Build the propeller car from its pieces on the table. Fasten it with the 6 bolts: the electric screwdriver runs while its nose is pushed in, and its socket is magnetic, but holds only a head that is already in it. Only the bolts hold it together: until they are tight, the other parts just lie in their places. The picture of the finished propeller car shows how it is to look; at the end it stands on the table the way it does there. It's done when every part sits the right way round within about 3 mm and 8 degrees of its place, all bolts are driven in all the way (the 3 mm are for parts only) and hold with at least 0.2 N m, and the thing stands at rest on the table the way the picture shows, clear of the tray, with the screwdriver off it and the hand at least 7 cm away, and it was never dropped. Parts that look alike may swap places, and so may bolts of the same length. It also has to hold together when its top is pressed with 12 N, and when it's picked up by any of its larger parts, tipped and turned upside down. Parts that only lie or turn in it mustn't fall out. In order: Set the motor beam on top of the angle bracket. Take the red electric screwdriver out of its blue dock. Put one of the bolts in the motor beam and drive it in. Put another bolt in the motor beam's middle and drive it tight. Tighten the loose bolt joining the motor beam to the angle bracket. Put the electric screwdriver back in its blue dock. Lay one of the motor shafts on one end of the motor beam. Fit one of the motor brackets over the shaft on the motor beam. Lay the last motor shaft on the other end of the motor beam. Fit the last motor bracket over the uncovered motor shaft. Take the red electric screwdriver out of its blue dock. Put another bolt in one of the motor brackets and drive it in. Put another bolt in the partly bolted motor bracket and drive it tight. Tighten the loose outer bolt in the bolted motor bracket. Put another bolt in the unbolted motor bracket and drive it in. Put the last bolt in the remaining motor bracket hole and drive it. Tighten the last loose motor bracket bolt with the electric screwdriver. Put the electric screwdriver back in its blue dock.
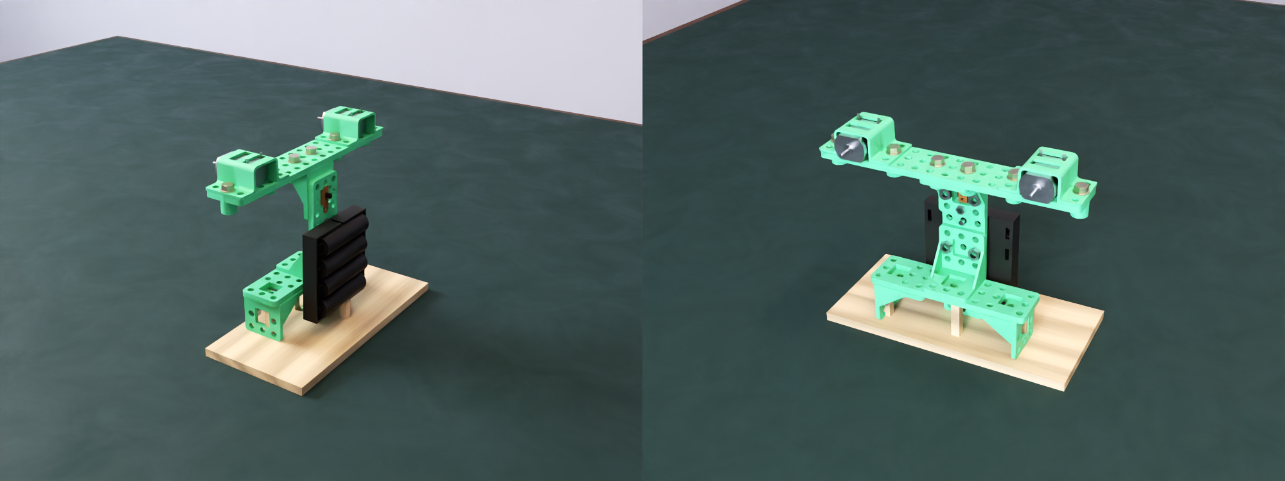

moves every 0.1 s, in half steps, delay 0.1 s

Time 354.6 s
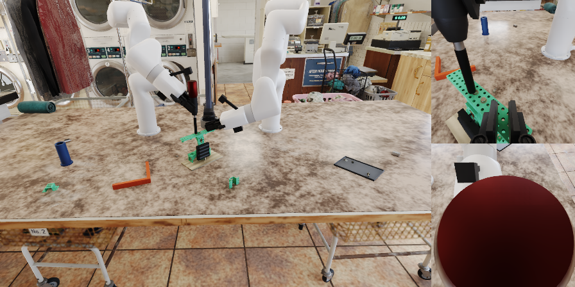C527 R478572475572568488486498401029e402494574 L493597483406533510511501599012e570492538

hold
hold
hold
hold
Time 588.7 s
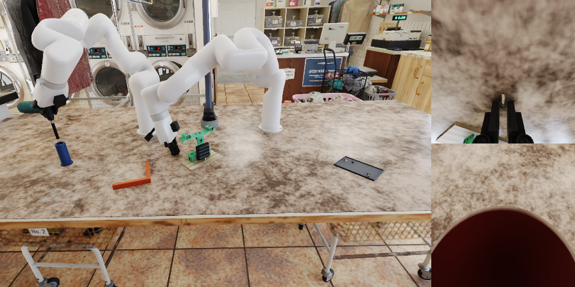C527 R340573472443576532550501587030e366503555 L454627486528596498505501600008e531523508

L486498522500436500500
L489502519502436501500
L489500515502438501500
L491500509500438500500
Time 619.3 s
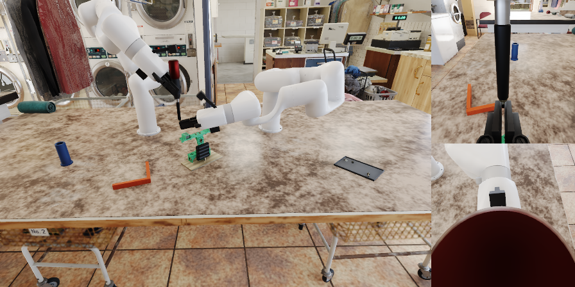C527 R465552463565576498497500400030e380496561 L470586463402520494494501600003e617556496

L502498501
hold
R500502500
hold
hold
L500498500
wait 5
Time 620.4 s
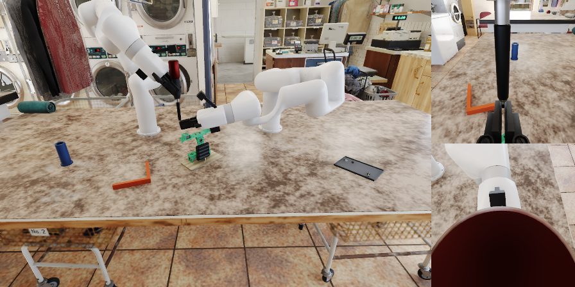C527 R465552463566575498497500400030e380496560 L470587463402520494494501600003e617556496

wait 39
L500496500
L498494499
L498492499
L500492500
L500492500
L500492500
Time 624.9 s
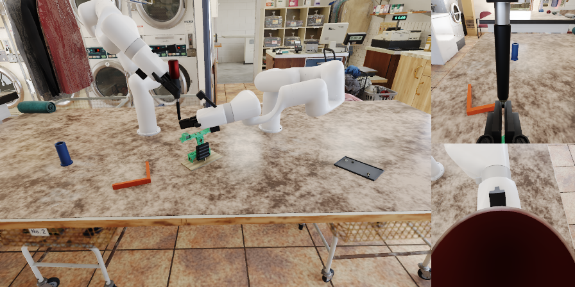C527 R465552463566575498497500400030e380496561 L470586463402520494494501600003e617555496

hold
L500494500
L500494500
hold
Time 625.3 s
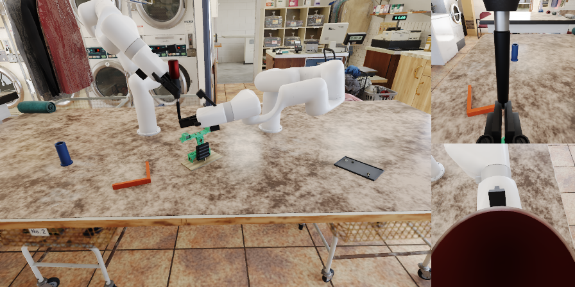C527 R465552463566575498497500400030e380496560 L470585463402520494494501600003e617555496

L500494500
hold
hold
hold
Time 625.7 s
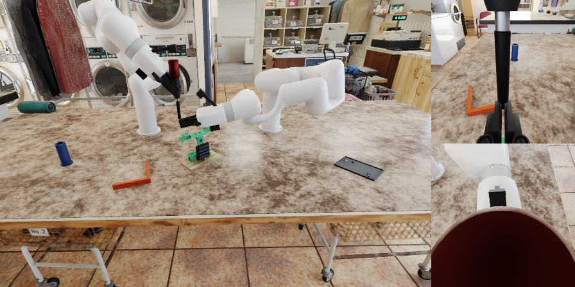C527 R465552463566575498497500400030e380496561 L470585463402520494494501600003e617554496

hold
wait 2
L499500502
L499504502
hold
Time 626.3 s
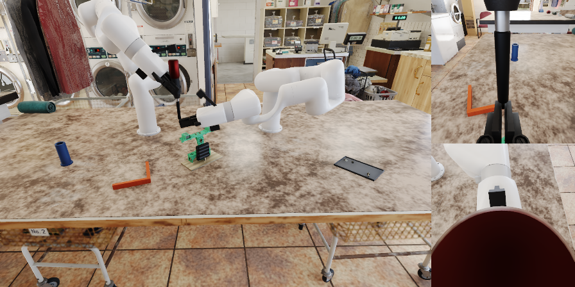C527 R465552463566575498497500400030e380496561 L469585463402520494494501600003e617554496

hold
hold
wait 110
L500500500499500502514
L500500500499500502506
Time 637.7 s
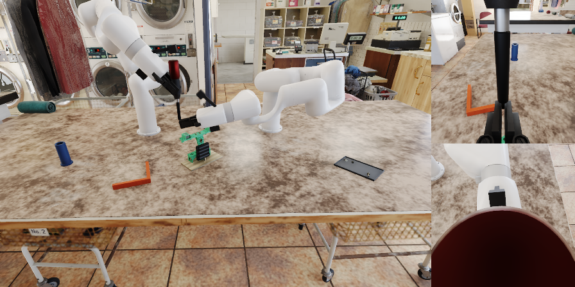C527 R465552463566575498497500400030e380496560 L469585463402520494494501600003e617555496

R500502500 L504502500
R500502500 L512504499
R500508500 L527508499503498497500
R500518500 L548510500506498496500
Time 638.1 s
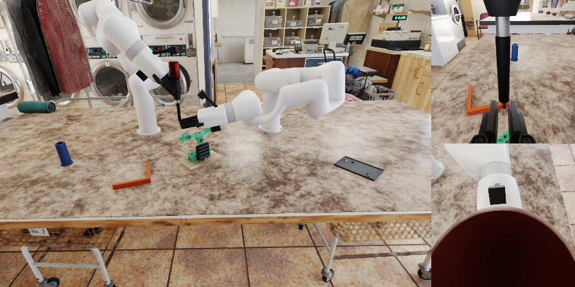C527 R465554463565576498497500400030e380496560 L471586463402519494494501600012e618556496

R499526502 L568512500509496491500
R501532503e494502495 L586518500514492484500
R500534500 L597520500518490480505
R500534500 L608526495522488477500
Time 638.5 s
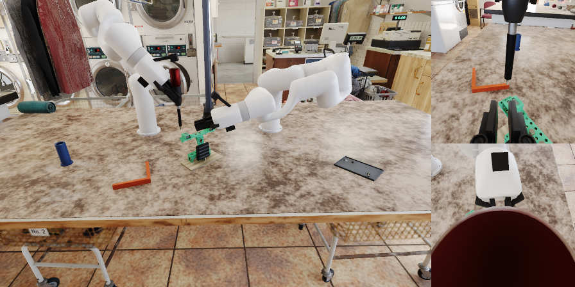C527 R465561464566575498497500400030e380496559 L489589463405530490487493599012e630546512

R500530500 L611524494524488476500
R501526503 L608526495524488476500
R501520503 L606524494522488477497
R502512501 L611522494522486477500
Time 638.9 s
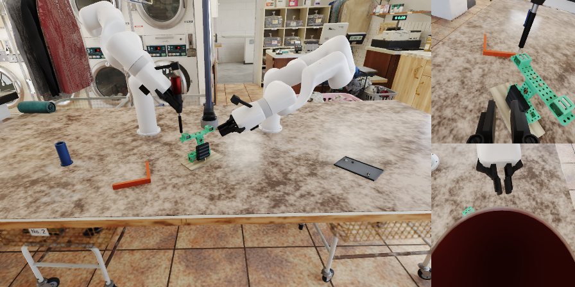C527 R465566464566575498497500400030e381495558 L509594462412545488477481595017e634535528

R500506500 L614522495522484477500
L614524497520482476500
L612524496519480478500e468444575
R500498500 L611524494519480478500
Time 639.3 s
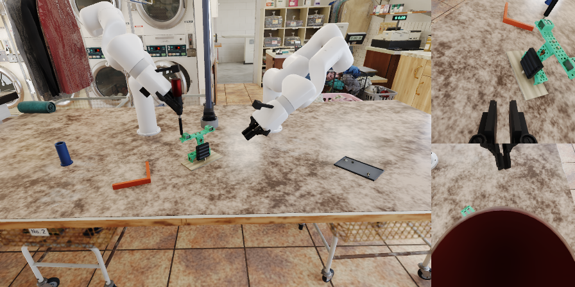C527 R465568464566575498497500400030e381495558 L536599461424563484459472587014e631520552

L609522493517480477500
L612520492517478477500
L611518494514478478500
L605520496514478478500
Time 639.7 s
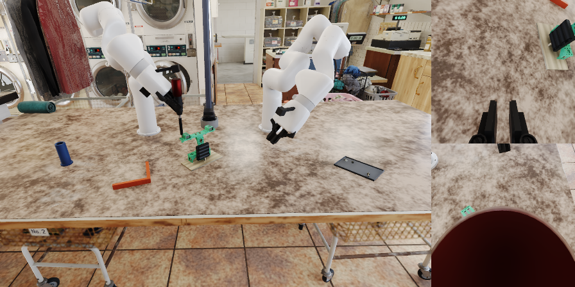C527 R465568464566575498497500400030e381495557 L559603460438576481441470575014e622511561

L606522494513476477500
L606522494512476479500
L611522494512474479500e453466496
L613520494510472478500
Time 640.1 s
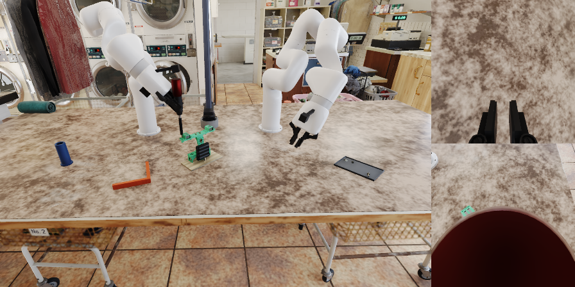C527 R465568464566575498497500400030e381495558 L582608459454586479424474560014e614504563

L611520494507474479500
L615522493507472479500
L611522494505472480500
L610520495503470479500
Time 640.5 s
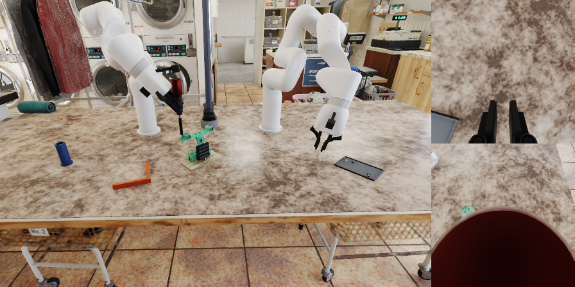C527 R465568464566575498497500400030e381495558 L605613458471593476411483543014e607499559

L607520496503472479500
L597520496502474481500
L591522498501476483500
L573526498500480485500
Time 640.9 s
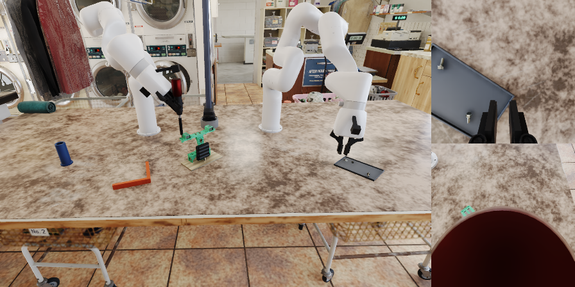C527 R465568464566576498497500400030e381495558 L625616458486595473404493526014e604498553

L553528496501486489500
L530528496501492494500
L513526500500496496500
L503518499
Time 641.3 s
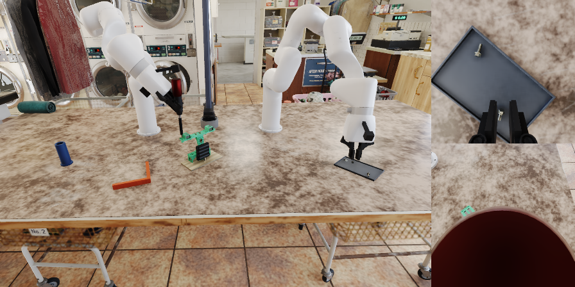C527 R465568464566575498497500400030e381495558 L635622457495596473401499517014e607500547

L500510500
L498504499
hold
hold
hold
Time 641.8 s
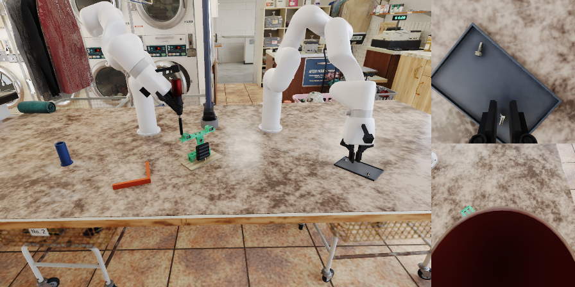C527 R465568464566575498497500400030e381495558 L635624457496596473401500517014e608501545

hold
hold
hold
hold
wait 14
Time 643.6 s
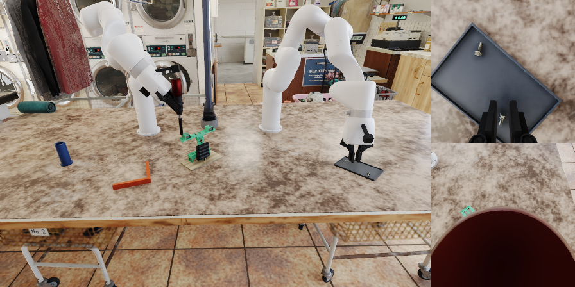C527 R465568464566575498497500400030e381495558 L635624457496596473401500517014e608500545

hold
hold
hold
hold
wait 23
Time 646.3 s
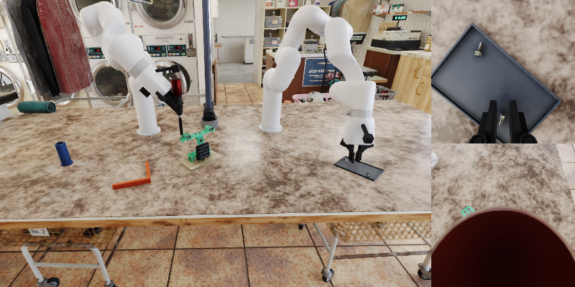C527 R465568464566575498497500400030e381495558 L635624457496596473401500517014e608500545

hold
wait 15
R500500500
hold
R500502500
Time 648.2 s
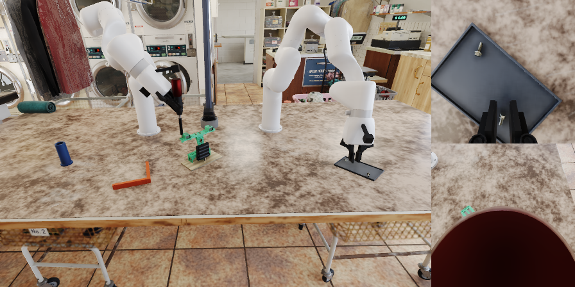C527 R465568464566575498497500400030e381495557 L635624457496596473401500517014e608500545

R501502498
R500504500
R500502500
R498502499
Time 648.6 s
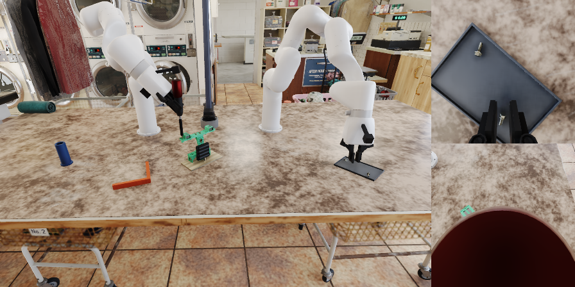C527 R465569464566575498497500400030e381495557 L635624457496596473401500517014e608500545

R498502499
R500502500
R500502500
R500502500
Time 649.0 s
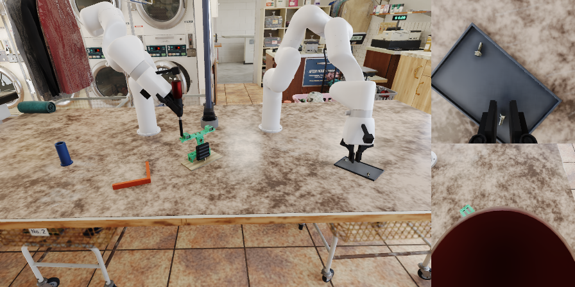C527 R465569464566575498497500400030e381495557 L635624457496596473401500517014e608500545

R500504500
R500504500
R498504499
R498502499
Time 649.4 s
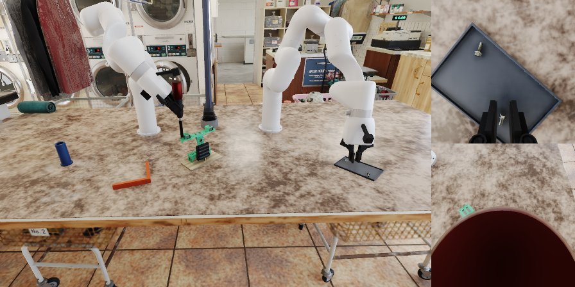C527 R465570464566575498497500400030e382495557 L635624457496596473401500517014e608500545

R500502500
R501502498
R500504500
hold
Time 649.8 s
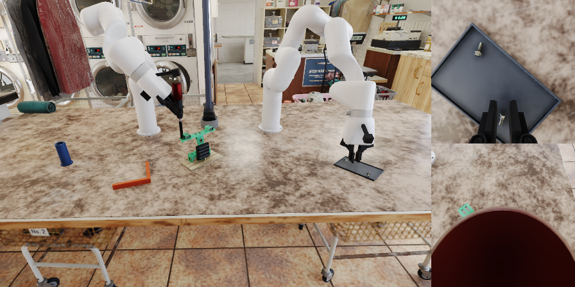C527 R465571464566576498497500400030e382495556 L635624457496596473401500517014e608500545

hold
hold
hold
R500502500
hold
hold
hold
R500500500
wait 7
Re609476537
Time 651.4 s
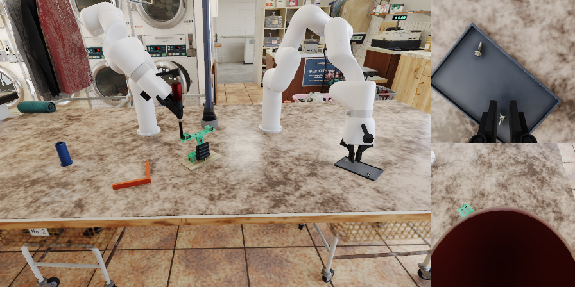C527 R465571464566575498497500400030e382495556 L635624457496596473401500517014e608500545

hold
hold
hold
hold
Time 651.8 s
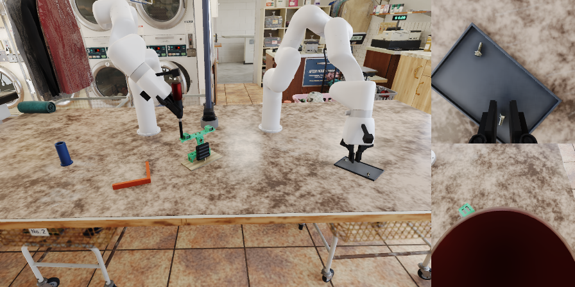C527 R465571464566575498497500400030e395492561 L635624457496596473401500517014e608500546

hold
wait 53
L500502500
L500506500
L500510500
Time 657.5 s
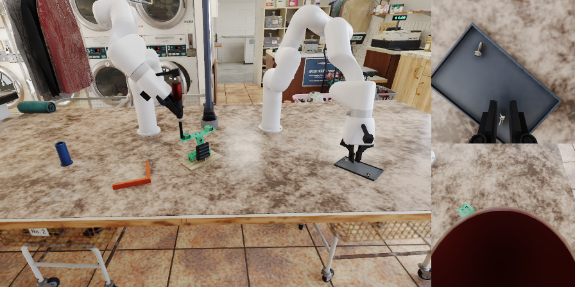C527 R465571464566575498497500400030e396492561 L635624457496596473401500517014e608501545

L500514500
L500512500
L499508502
hold
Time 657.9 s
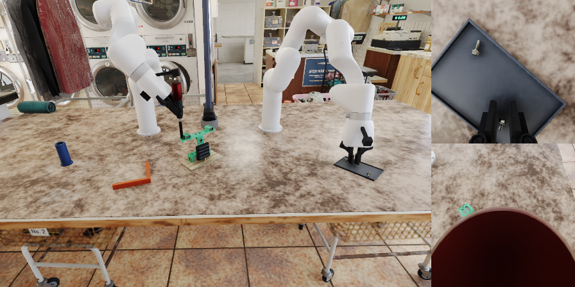C527 R465571464566575498497500400030e396492561 L635627457496596473401501517014e610502544

hold
L500500500500500500494
hold
hold
hold
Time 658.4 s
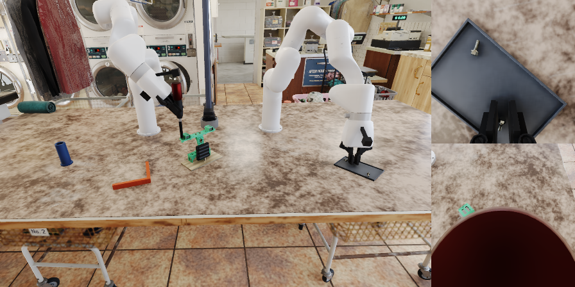C527 R465571464566575498497500400030e396492561 L635627457496596473401500517009e610502544

hold
hold
L500500500500500500497
L500498496
L501498489
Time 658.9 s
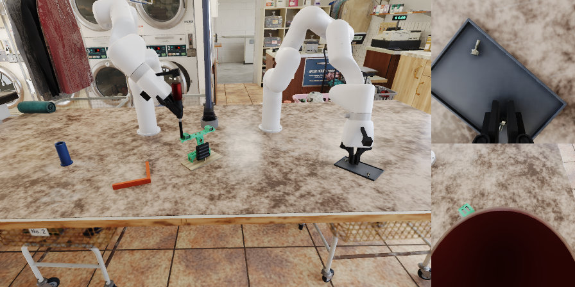C527 R465571464566575498497500400030e396492561 L635627457496596473401500517008e610502544

L502498481
L501500478
L500500476
L499498478
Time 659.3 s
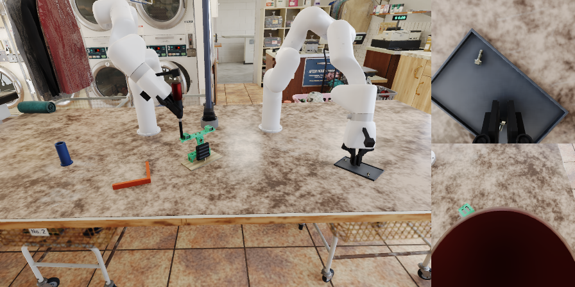C527 R465571464566575498497500400030e396492561 L635627453496596473401500517008e611503541

L500500485
L501500489500500500506
hold
hold
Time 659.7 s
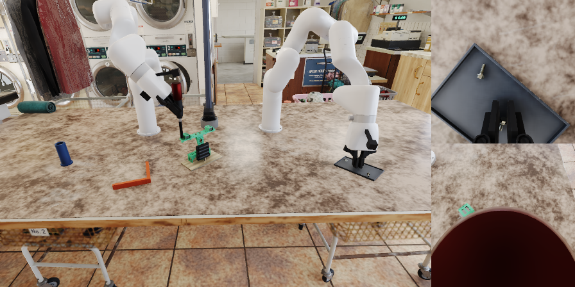C527 R465571464566575498497500400030e396492561 L636627450496596473401500517012e611504540

L498500499
hold
hold
hold
